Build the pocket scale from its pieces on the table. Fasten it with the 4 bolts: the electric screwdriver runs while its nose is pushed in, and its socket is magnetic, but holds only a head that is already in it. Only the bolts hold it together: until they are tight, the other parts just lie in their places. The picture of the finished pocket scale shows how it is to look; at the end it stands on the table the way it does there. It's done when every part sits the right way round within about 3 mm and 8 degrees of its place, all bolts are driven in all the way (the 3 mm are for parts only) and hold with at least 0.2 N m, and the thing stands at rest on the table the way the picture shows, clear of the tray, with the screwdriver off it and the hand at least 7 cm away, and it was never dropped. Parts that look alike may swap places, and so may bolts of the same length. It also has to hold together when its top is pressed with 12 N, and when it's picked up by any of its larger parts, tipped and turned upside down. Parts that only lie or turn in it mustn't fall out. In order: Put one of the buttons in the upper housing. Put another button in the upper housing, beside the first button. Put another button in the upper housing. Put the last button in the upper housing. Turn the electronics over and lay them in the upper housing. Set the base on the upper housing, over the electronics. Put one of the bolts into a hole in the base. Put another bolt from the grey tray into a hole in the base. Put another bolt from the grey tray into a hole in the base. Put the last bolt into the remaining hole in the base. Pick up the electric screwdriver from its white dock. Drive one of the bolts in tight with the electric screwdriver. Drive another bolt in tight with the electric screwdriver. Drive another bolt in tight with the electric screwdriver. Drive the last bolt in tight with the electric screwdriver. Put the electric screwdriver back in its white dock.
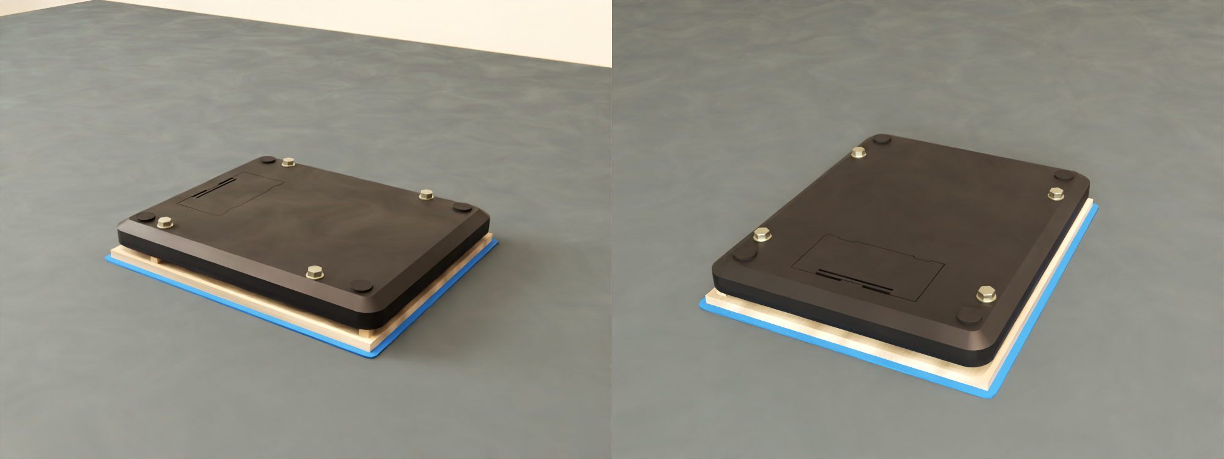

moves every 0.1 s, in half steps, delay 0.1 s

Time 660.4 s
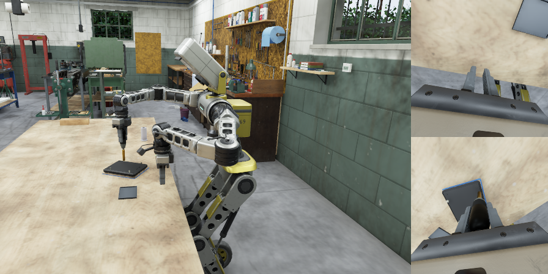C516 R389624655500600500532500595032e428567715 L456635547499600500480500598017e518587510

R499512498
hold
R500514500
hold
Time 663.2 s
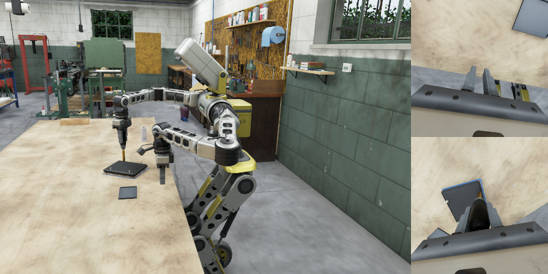C516 R389625655500600500532500595032e428568715 L456635547499600500480500598017e518587510

hold
hold
R502508499
R502500499e501492502
R501494497
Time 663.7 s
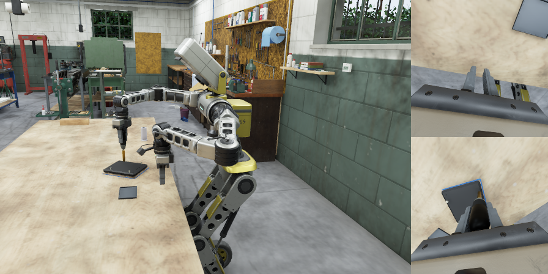C516 R389625655500600500532500595032e428568715 L456635547499600500480500598017e518587510

R501492497
R503486497
R505476496
R509464485
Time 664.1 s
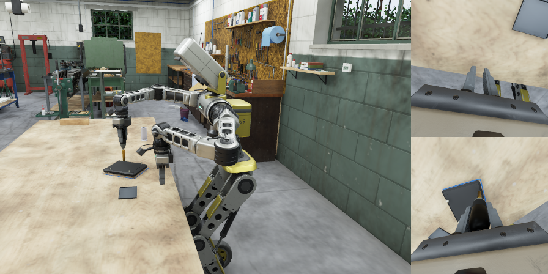C516 R390623655500600500532500595032e428566716 L456635547500600500480500598017e518587510

R510462472
R522470443
R537482416
R543492400e486488428
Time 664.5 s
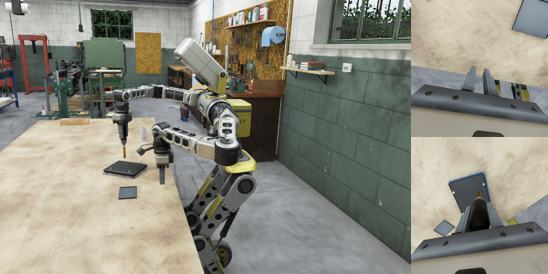C516 R394616646500600500532500595032e427563711 L456635547499600500480500598017e518586510

R544494397500498500500
R544494402
R542498407
R528508432
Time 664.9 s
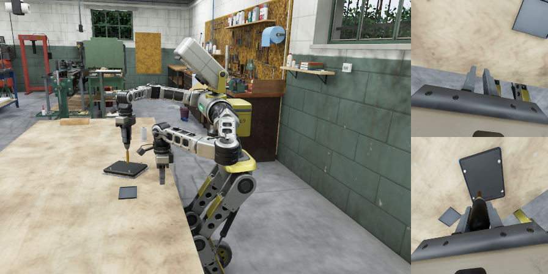C516 R403615624501600500531500595032e424562695 L456635547500600500480500598017e518586510

R515520462
R505526487
R503524497
R501514502
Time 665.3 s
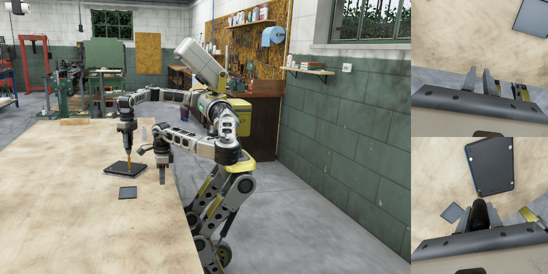C516 R406620617500600500531500595032e424564687 L456635547499600500480500598017e518586510

hold
hold
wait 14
R500500500
R500504500
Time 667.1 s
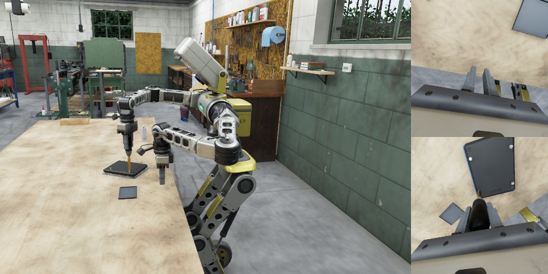C516 R406621617500600500531500595032e424565687 L456635547499600500480500598017e518586510

R498506501
R498506501
R498506501
R500506500e501496502
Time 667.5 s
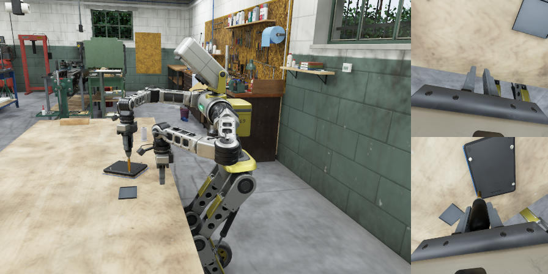C516 R406622617500600500531500595032e424566687 L456635547499600500480500598017e518586510

R501510502
R500512500
R500512500
R500514500
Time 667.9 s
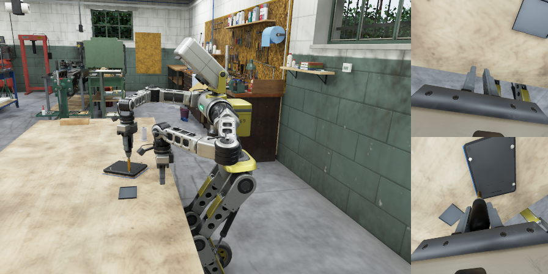C516 R406623617500600500531500595032e424565687 L456635547499600500480500598017e518586510

R500512500
R500514500
hold
R500512500
